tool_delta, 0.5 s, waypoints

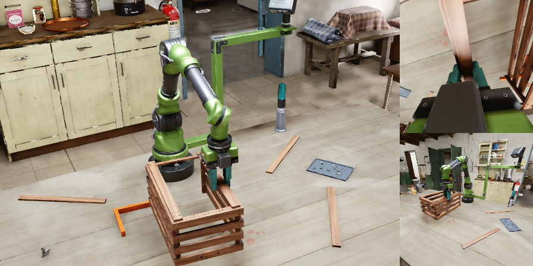R 25 799 1224, -1 100 1, -95 -1 -31, 31. Camera 981, -2 46 89, 100 4 0

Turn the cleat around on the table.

R473491500499500459470
